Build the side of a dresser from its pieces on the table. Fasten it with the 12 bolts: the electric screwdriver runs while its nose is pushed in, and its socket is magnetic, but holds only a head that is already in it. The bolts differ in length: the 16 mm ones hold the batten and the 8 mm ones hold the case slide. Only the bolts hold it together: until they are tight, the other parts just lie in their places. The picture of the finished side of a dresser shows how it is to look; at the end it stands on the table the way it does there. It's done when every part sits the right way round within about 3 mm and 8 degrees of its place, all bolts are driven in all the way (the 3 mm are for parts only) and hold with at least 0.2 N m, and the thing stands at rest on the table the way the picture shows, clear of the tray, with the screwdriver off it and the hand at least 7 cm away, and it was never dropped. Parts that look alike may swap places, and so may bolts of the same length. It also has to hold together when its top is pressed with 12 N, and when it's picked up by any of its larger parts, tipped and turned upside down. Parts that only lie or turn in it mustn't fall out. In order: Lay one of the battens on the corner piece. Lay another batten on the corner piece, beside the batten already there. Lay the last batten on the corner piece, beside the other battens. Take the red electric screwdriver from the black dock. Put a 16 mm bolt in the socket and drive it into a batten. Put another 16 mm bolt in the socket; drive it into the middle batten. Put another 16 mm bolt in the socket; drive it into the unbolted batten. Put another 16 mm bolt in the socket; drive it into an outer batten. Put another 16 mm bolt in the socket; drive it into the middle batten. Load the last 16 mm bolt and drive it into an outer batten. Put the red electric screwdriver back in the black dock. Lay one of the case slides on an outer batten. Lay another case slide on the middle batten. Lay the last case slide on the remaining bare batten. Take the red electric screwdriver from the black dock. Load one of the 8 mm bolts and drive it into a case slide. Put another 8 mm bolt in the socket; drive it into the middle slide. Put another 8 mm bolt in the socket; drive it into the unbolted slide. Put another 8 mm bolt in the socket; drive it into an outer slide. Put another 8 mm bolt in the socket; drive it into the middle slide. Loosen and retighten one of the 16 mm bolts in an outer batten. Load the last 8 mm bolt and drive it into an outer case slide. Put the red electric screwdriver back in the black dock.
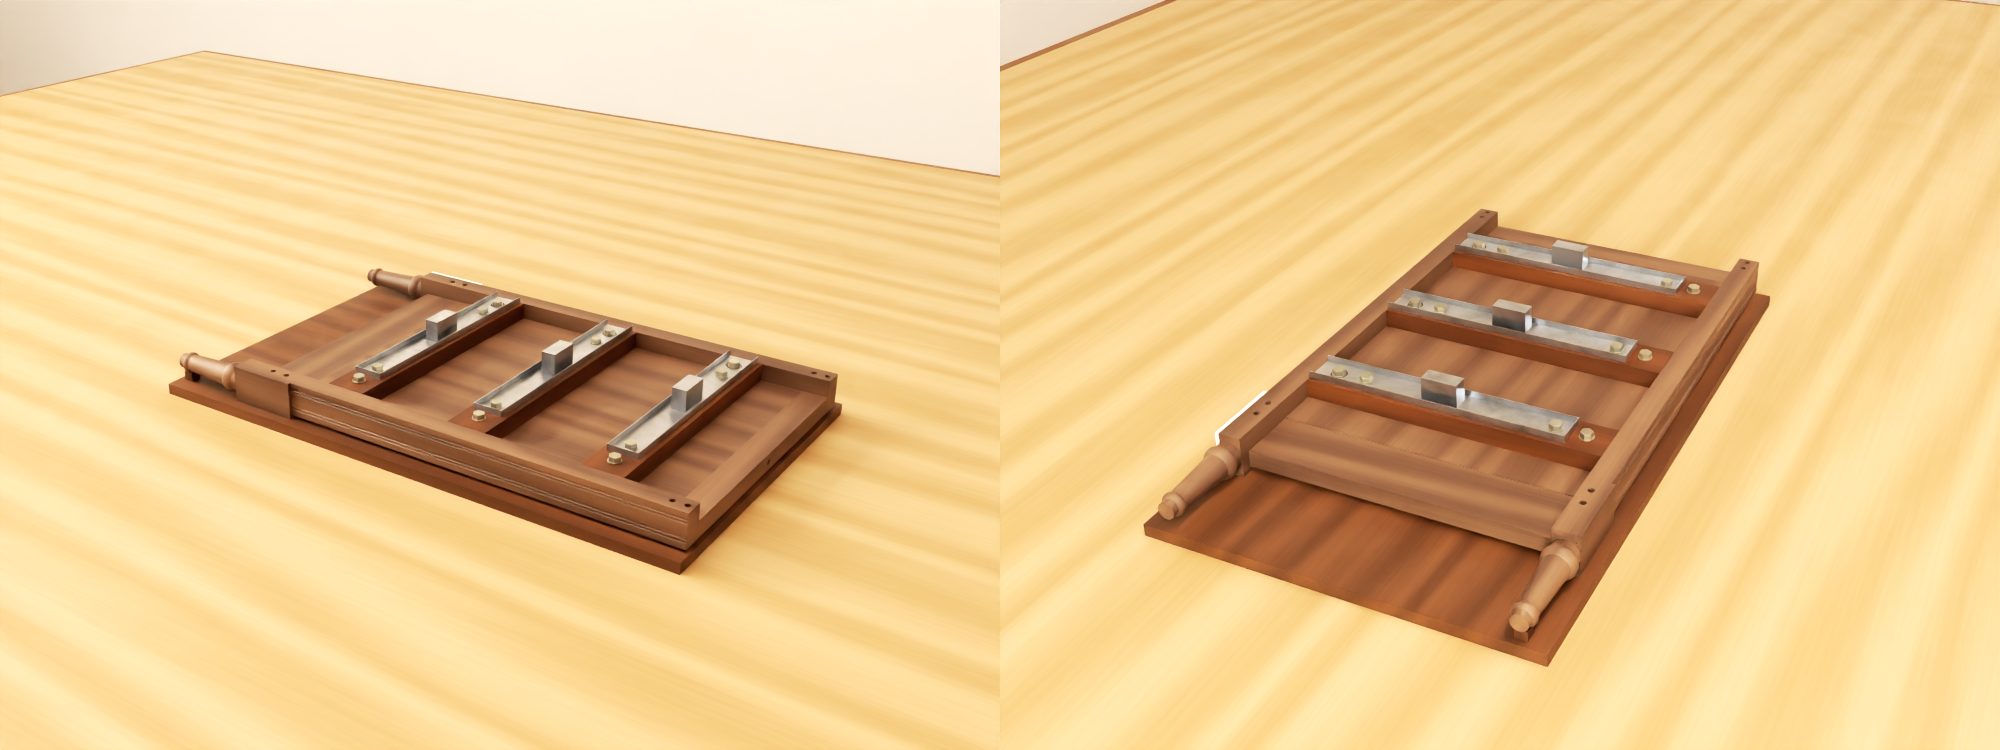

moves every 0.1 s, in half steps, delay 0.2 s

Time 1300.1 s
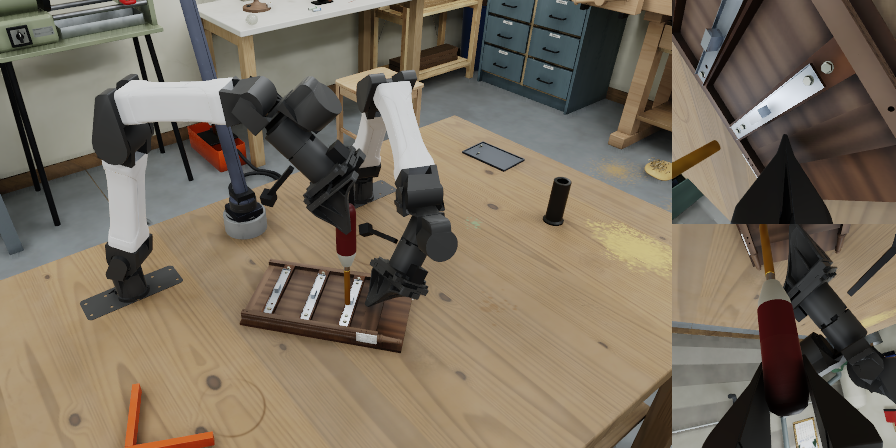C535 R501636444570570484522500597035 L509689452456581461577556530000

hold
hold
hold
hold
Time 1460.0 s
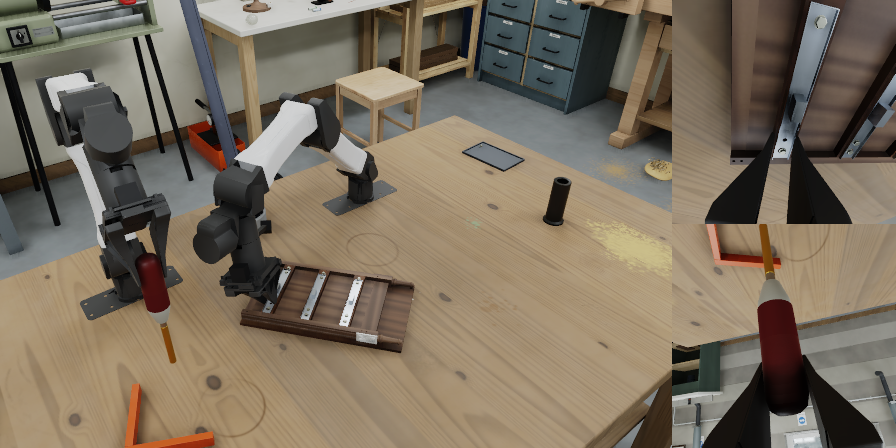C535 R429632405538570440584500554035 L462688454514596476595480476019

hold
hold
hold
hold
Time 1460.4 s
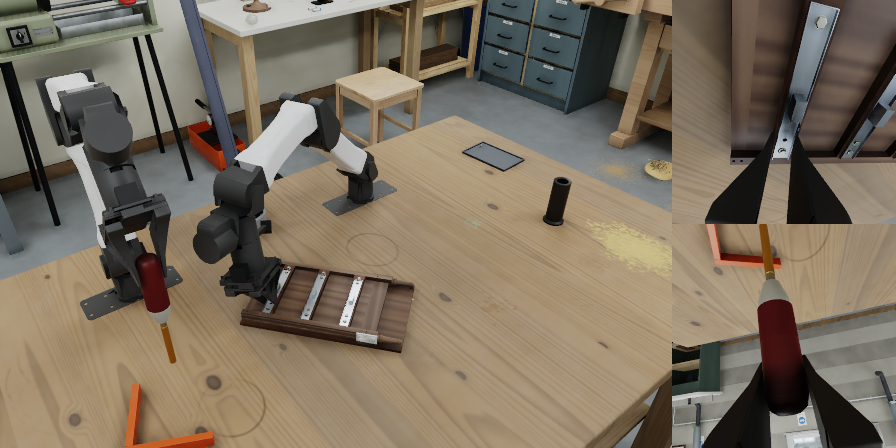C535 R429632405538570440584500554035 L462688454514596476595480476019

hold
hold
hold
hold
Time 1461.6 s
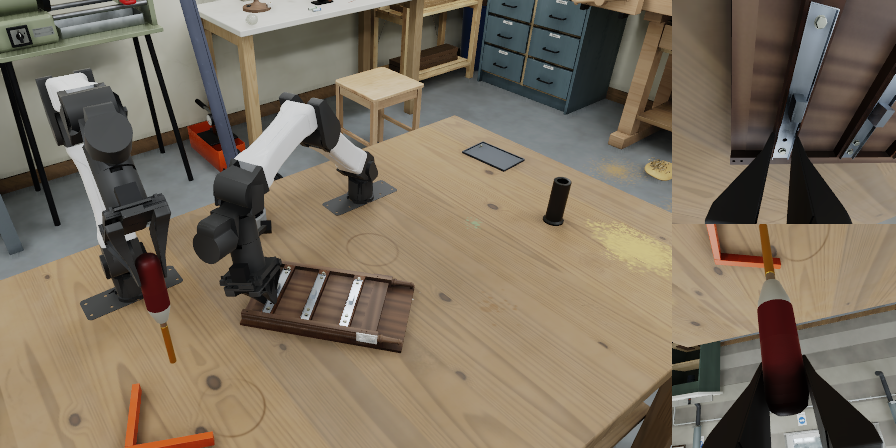C535 R429632405538570440584500554035 L462688454514596476595480476019

hold
hold
hold
hold
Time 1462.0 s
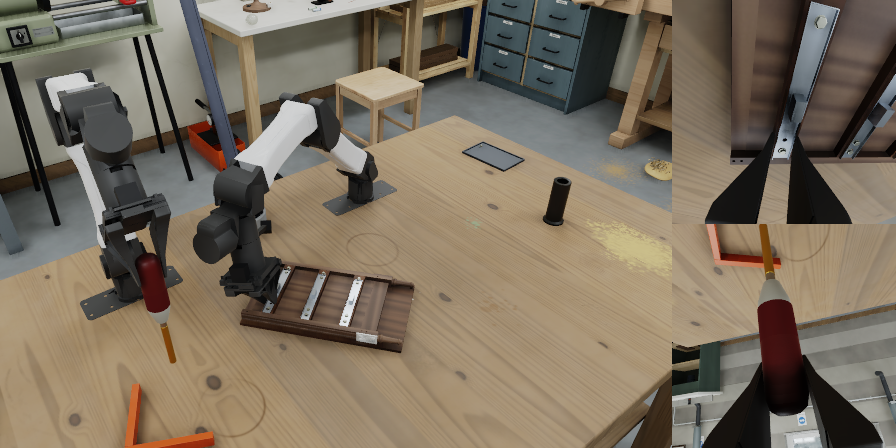C535 R429632405538570440584500554035 L462688454514596476595480476019

hold
hold
hold
hold
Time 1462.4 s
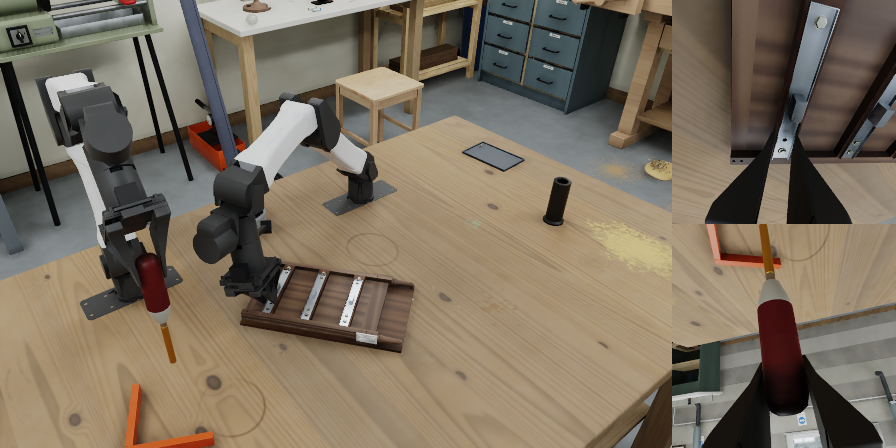C535 R429632405538570440584500554035 L462688454514596476595480476019

hold
hold
hold
hold
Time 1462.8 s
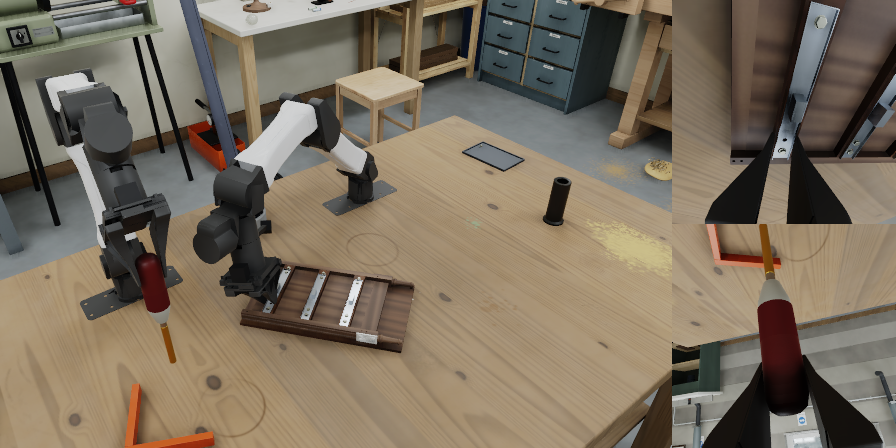C535 R429632405538570440584500554035 L462688454514596476595480476019

hold
hold
hold
hold
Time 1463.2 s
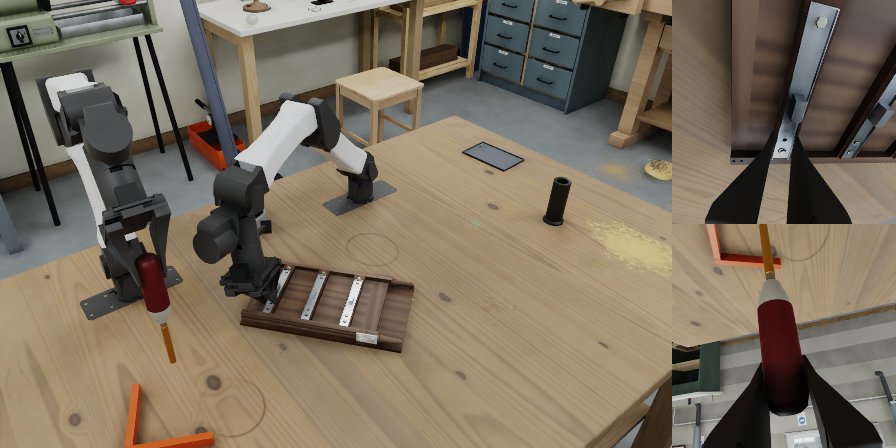C535 R429632405538570440584500554035 L462688454514596476595480476019

hold
hold
L501500499499500499509
hold
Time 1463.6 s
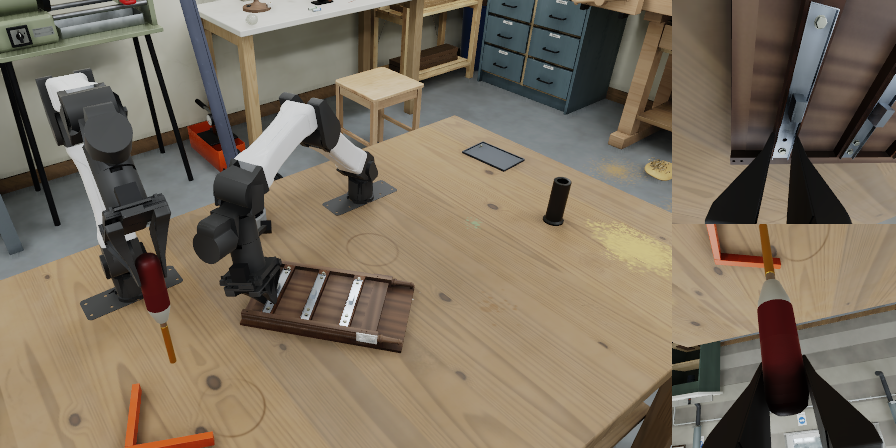C535 R429632405538570440584500554035 L462688454514596476595480476019

hold
hold
hold
hold
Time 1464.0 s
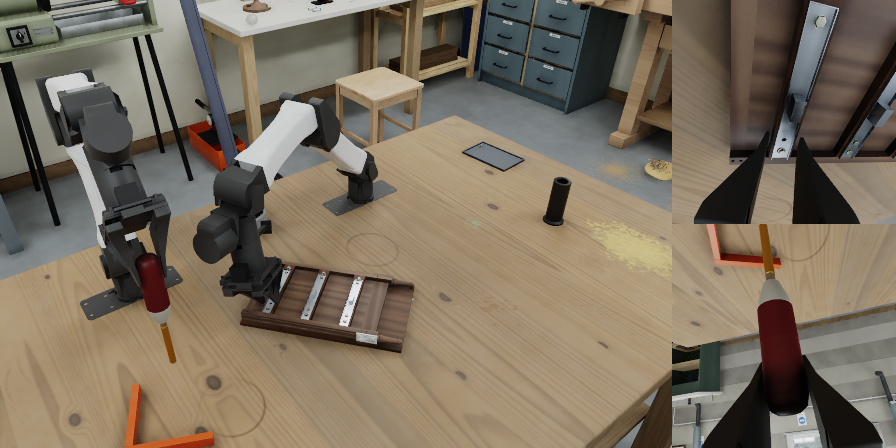C535 R429632405538570440584500554035 L463688454515596476595480476028

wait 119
L500496500500500500500
L500492500501500501503
L500490500503500508500
L501488501506500517500
L503488500510500530500
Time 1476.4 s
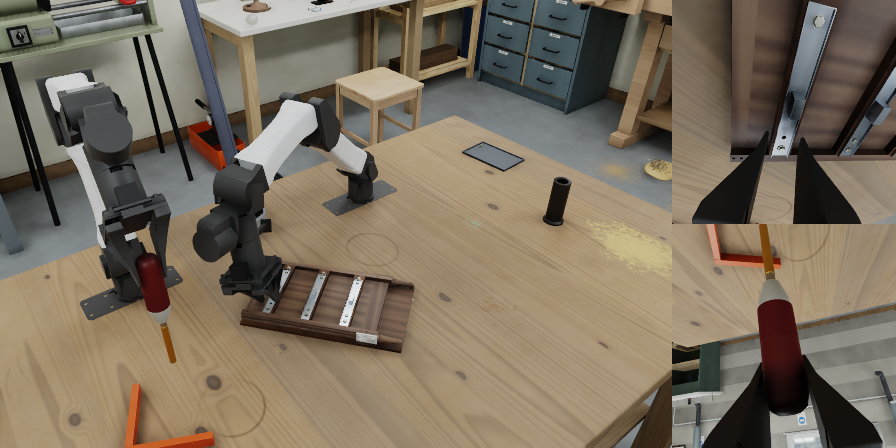C535 R429632405538570440584500554035 L462687454514596476595480476031

L500490497515500542500
L500496497515502545500
L500502497513502541500
L503504497509502528500
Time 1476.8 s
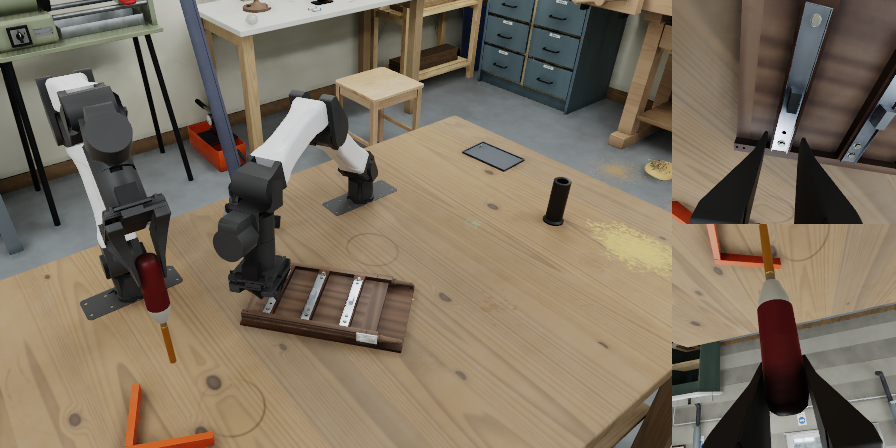C535 R429632405538570440584500554035 L463686453493598484597503476031

L500502497503500517500
L500502500502500507500
L500502500
hold
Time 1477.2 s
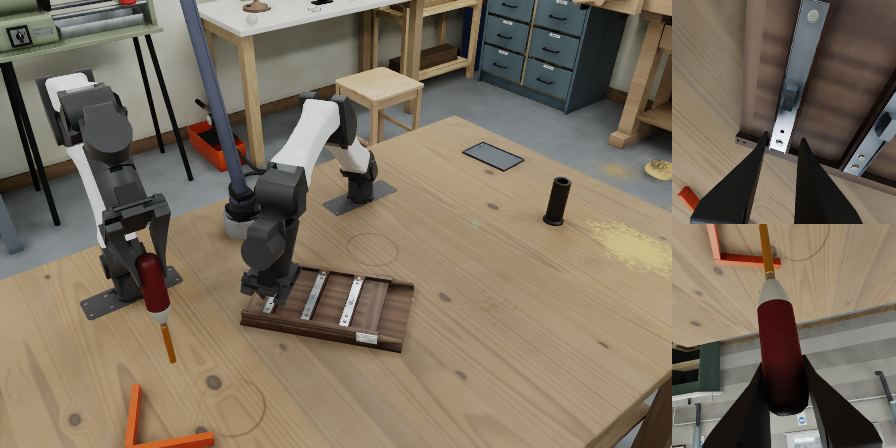C535 R429632405538570440584500554035 L464686453477597489595520476031

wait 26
L499504499
L499506499
L499508499
L497508500
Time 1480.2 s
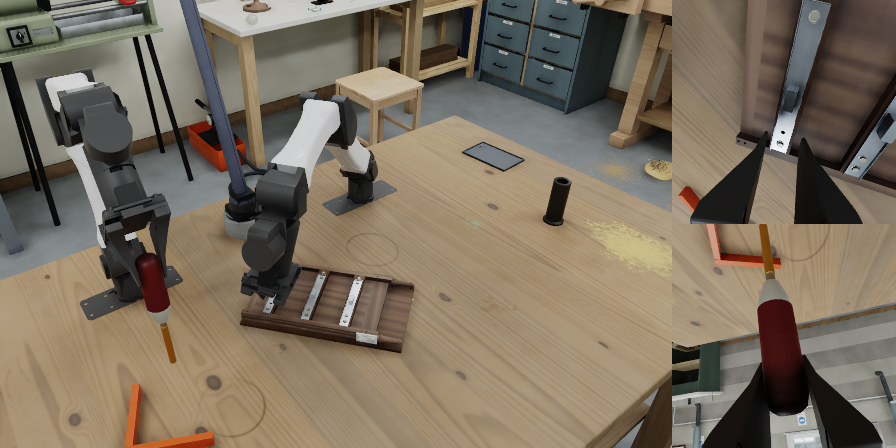C535 R429632405538570440584500554035 L463686453477597489595520476031

L499508499
hold
hold
hold
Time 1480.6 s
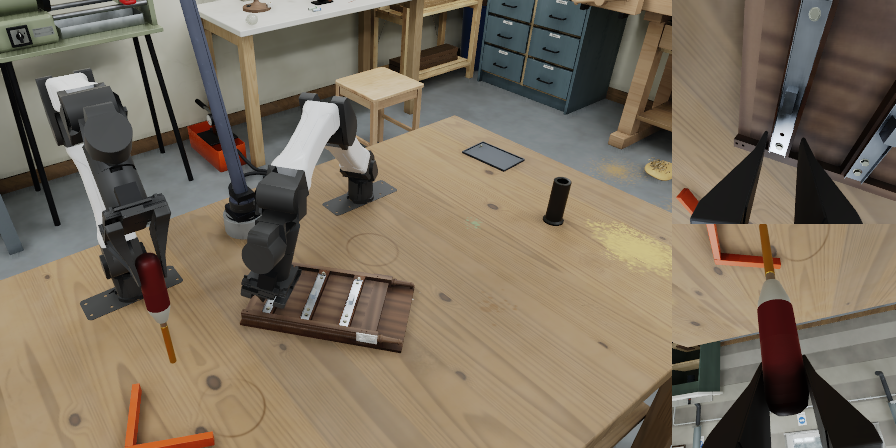C535 R429632405538570440584500554035 L463688453477597489595520476031

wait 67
L499504501
hold
L499504501
hold
L497502500
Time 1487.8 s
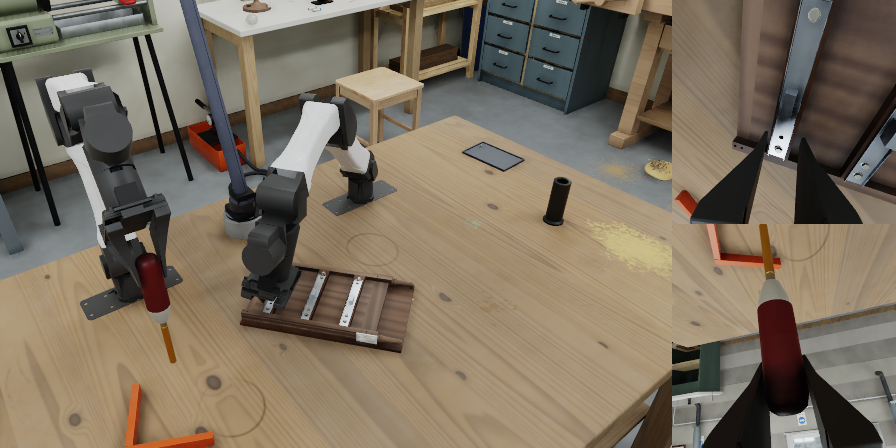C535 R429632405538570440584500554035 L463688453477597489595520476031

L497500500
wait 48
L499496499
L499494499
hold
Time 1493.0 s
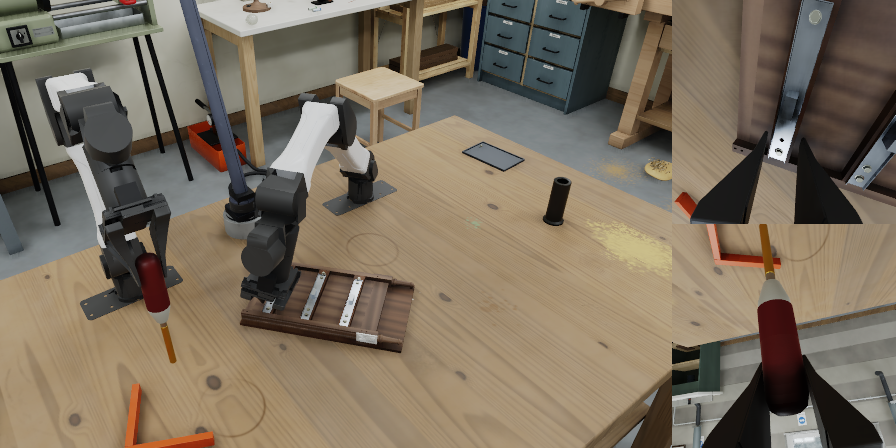C535 R429632405538570440584500554035 L463689453477597490595520476031

hold
L499498501
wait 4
L500498500500500500494
hold
hold
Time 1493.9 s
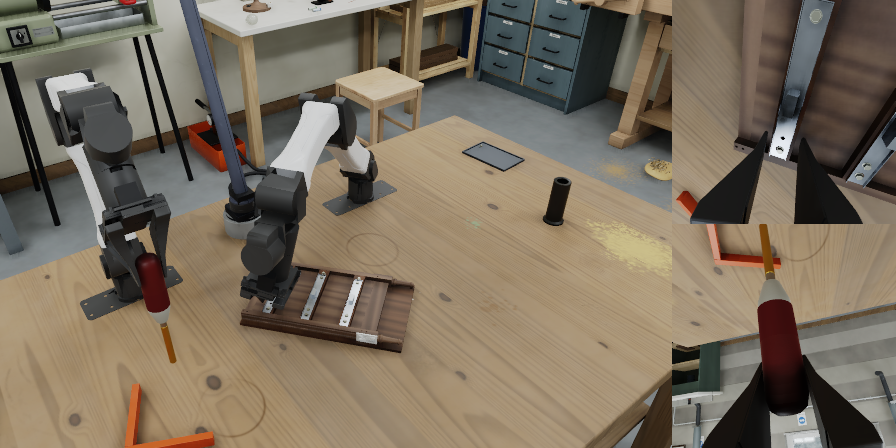C535 R429632405538570440584500554035 L463688453477597489595520476031

hold
L499500501500500500497
hold
hold
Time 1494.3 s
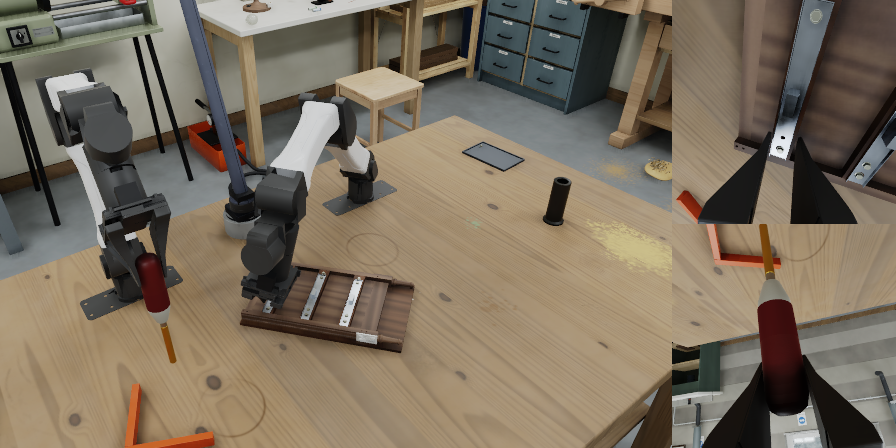C535 R429632405538570440584500554035 L463688453477597489595520476022

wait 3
L500498500499500501503
hold
L497498500500500500495
hold
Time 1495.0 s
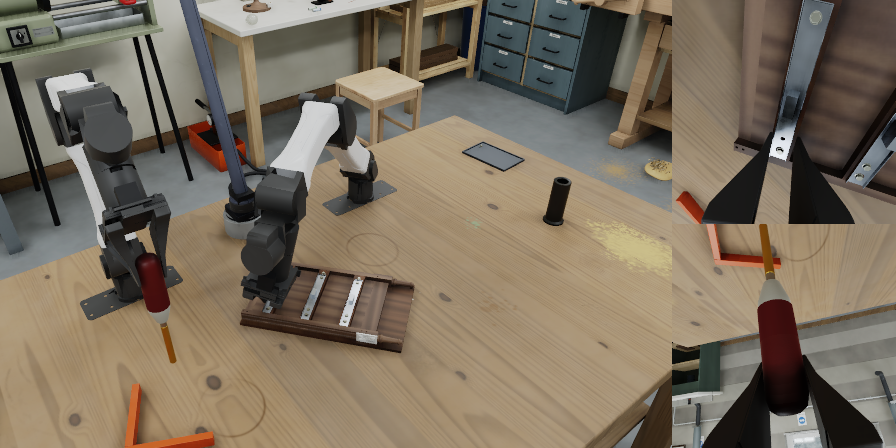C535 R429632405538570440584500554035 L463688453477597489595520476025

L499498499
hold
hold
hold
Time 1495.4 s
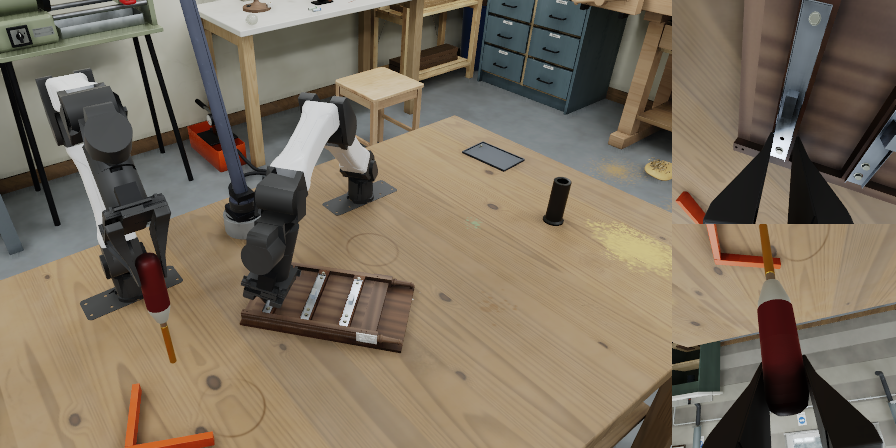C535 R429632405538570440584500554035 L463688453477597490595520476020

hold
hold
hold
hold
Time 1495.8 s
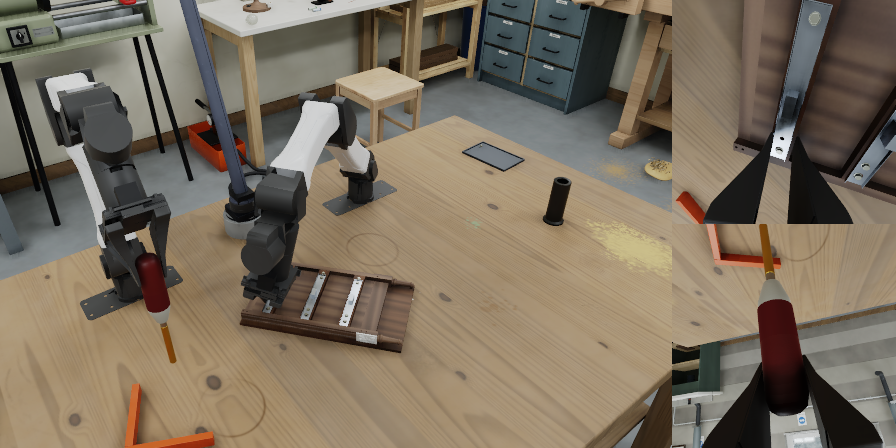C535 R429632405538570440584500554035 L463688453477597490595520476020

hold
hold
hold
hold
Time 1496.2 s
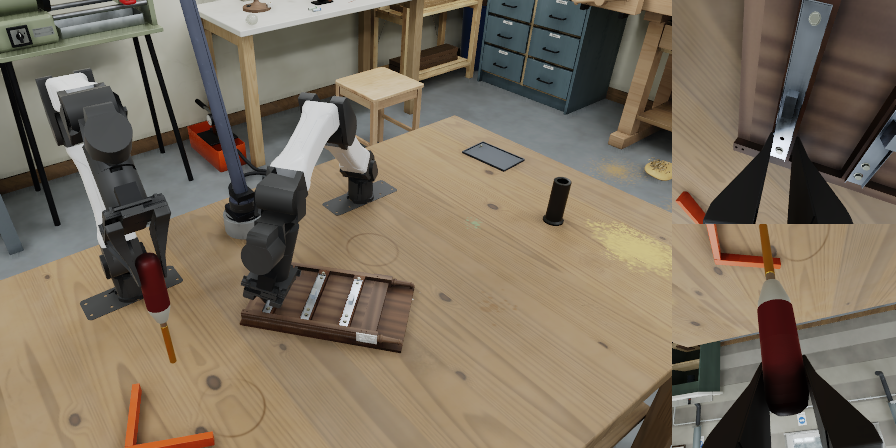C535 R429632405538570440584500554035 L463688453477597490595520476020

hold
hold
hold
hold
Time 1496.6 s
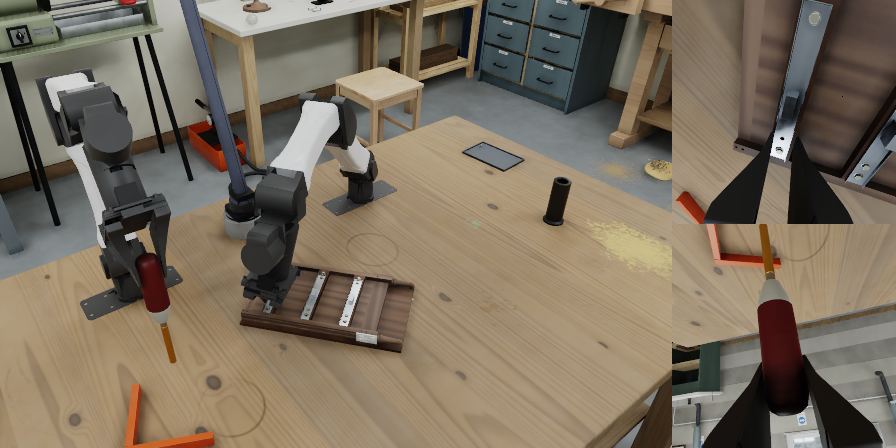C535 R429632405538570440584500554035 L463688453477597490595520476020

hold
hold
hold
hold
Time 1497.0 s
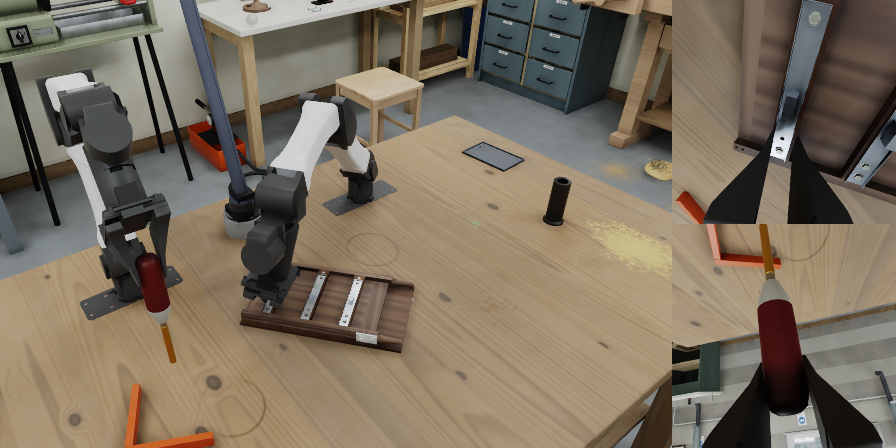C535 R429632405538570440584500554035 L463688453477597490595520476020

hold
hold
hold
hold
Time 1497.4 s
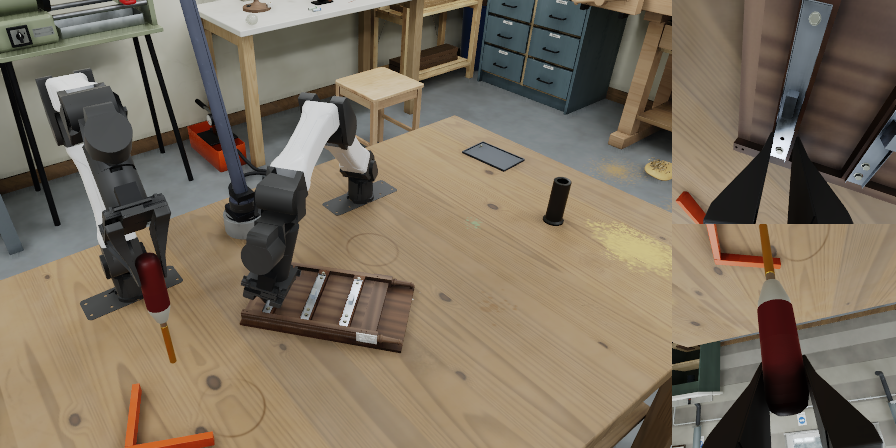C535 R429632405538570440584500554035 L463688453477597490595520476020

hold
hold
hold
hold
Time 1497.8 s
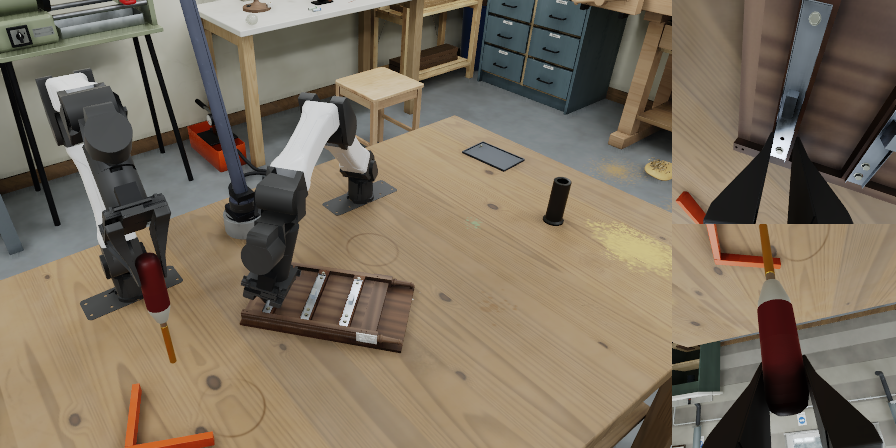C535 R429632405538570440584500554035 L463688453477597490595520476020

hold
hold
hold
hold
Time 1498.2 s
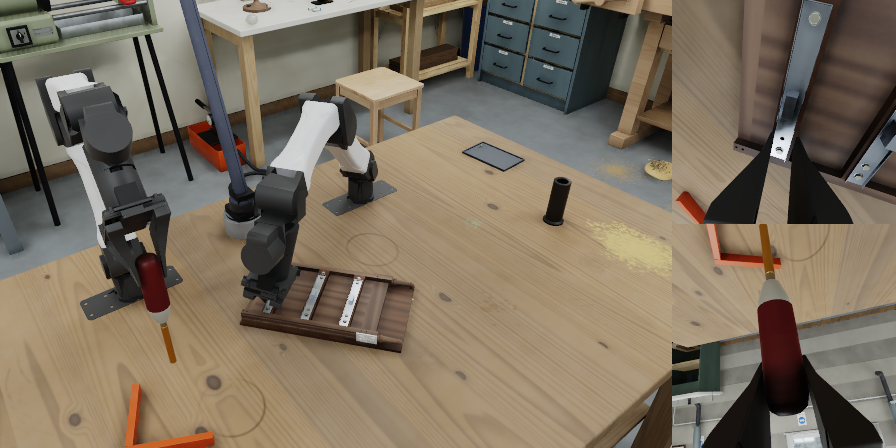C535 R429632405538570440584500554035 L463688453477597490595520476020

hold
hold
hold
hold
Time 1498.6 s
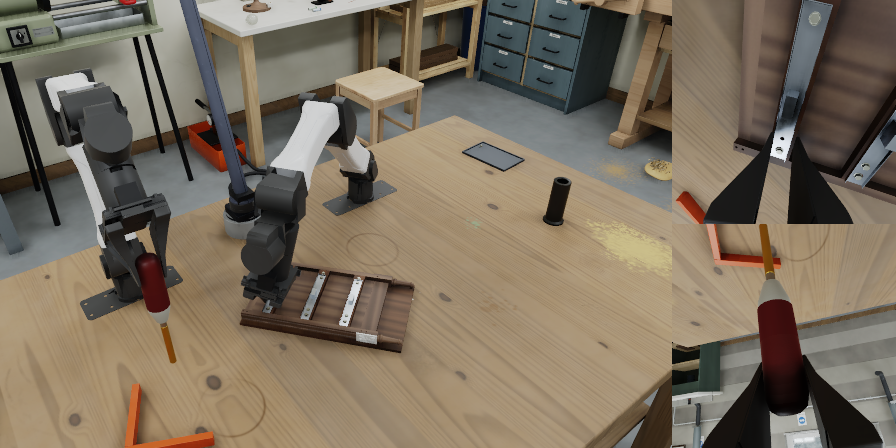C535 R429632405538570440584500554035 L463688453477597490595520476020

hold
hold
hold
hold
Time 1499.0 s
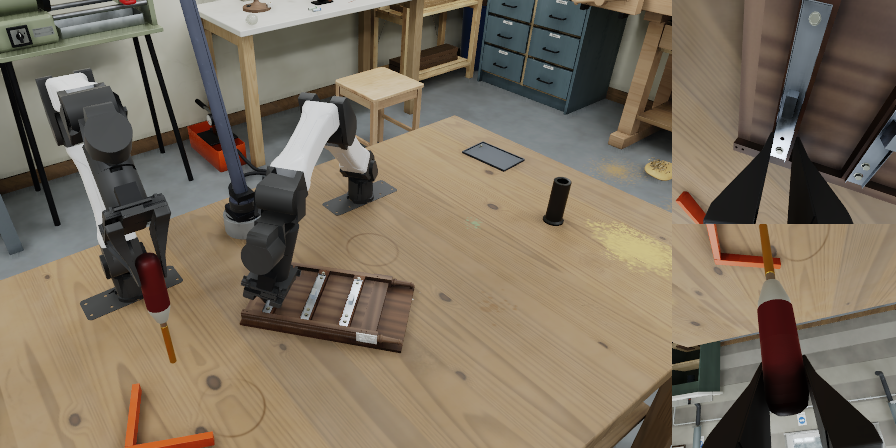C535 R429632405538570440584500554035 L463688453477597490595520476020

hold
hold
hold
hold
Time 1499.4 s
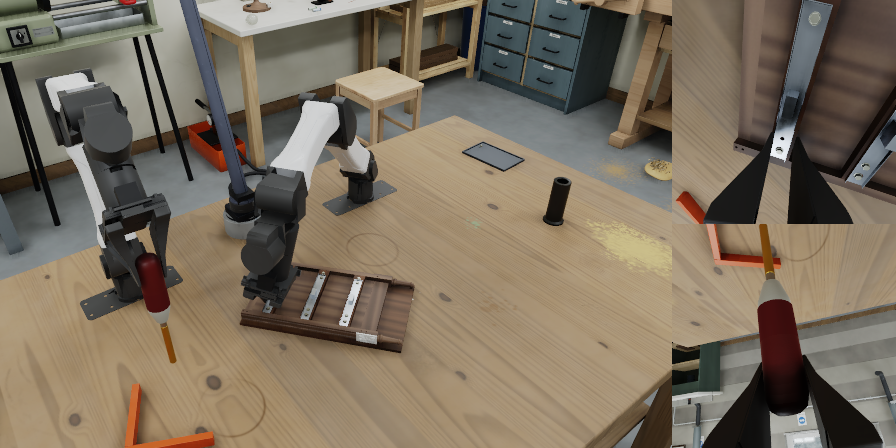C535 R429632405538570440584500554035 L463688453477597490595520476020

hold
hold
hold
hold
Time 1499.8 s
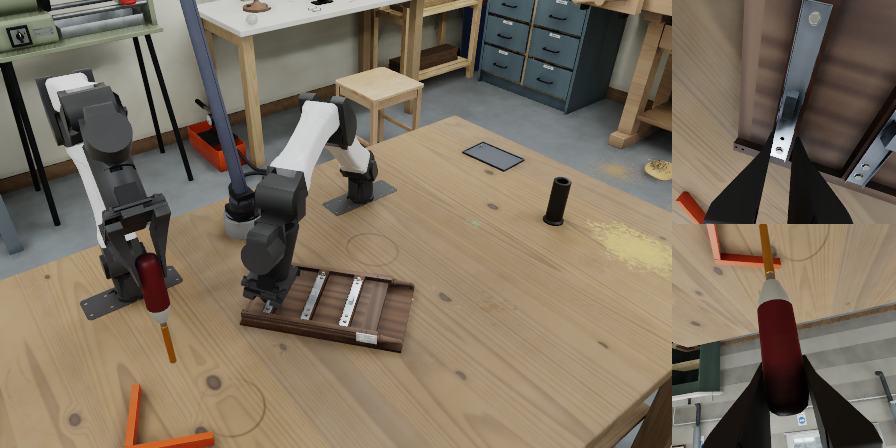C535 R429632405538570440584500554035 L463688453477597490595520476020

hold
hold
hold
hold
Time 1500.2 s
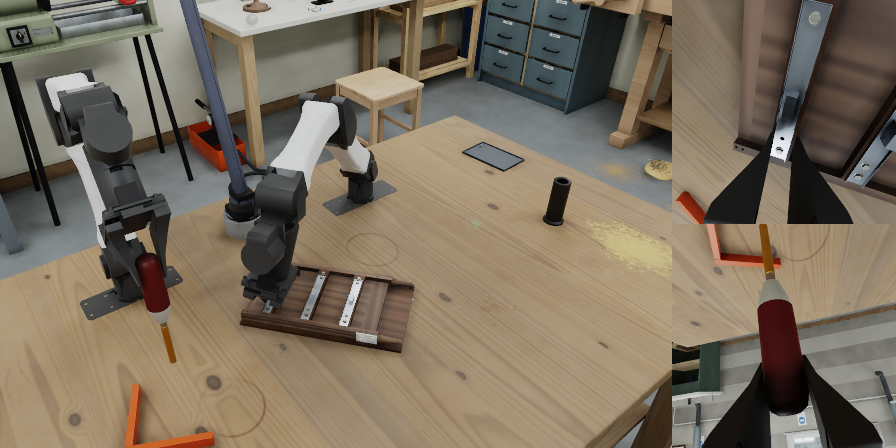C535 R429632405538570440584500554035 L463688453477597490595520476020

hold
hold
hold
hold
